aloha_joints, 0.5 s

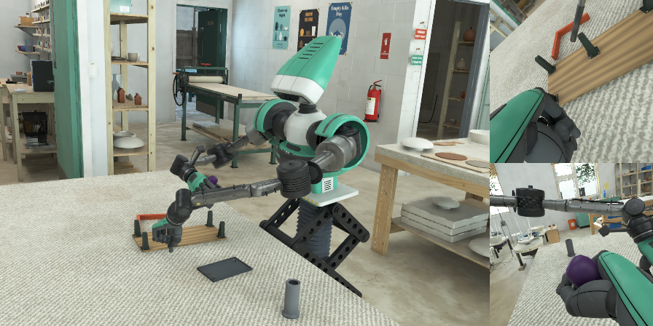R joints 47 39 -47 97 121 -67 -20, 399 -4 164, -62 53 -58, 45 85 28, 0, tips 35 63 103, 20 35 71, 6 36 68, -9 33 63, -22 32 60. L joints 84 25 -91 54 118 -56 -65, 612 78 38, 0 1 -100, -15 99 1, 0, tips 21 -44 81, 17 -48 124, 6 -43 74, -10 -40 66, -22 -39 60. Torso joints 227. Base. Camera 1080 1352 686, -48 -84 -25, -87 48 5
[1.463, 0.430, -1.589, 0.936, 2.055, -0.985, -1.141, 0.00, 0.021, -0.044, 0.081, 0.017, -0.048, 0.124, 0.006, -0.043, 0.074, -0.010, -0.040, 0.066, -0.022, -0.039, 0.060, 0.815, 0.685, -0.816, 1.699, 2.104, -1.176, -0.349, 0.00, 0.035, 0.063, 0.103, 0.020, 0.035, 0.071, 0.006, 0.036, 0.068, -0.009, 0.033, 0.063, -0.022, 0.032, 0.060, 0.227, 0.000, 0.000, 0.000]

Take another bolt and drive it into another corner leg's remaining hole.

[1.461, 0.427, -1.584, 0.926, 2.059, -0.993, -1.158, 0.00, 0.021, -0.044, 0.081, 0.017, -0.048, 0.125, 0.006, -0.043, 0.074, -0.010, -0.040, 0.066, -0.022, -0.039, 0.060, 0.729, 0.754, -0.878, 1.944, 2.004, -1.265, -0.642, 0.00, 0.034, 0.065, 0.102, 0.022, 0.045, 0.055, 0.007, 0.045, 0.057, -0.010, 0.045, 0.056, -0.022, 0.043, 0.049, 0.227, 0.000, 0.000, 0.000]
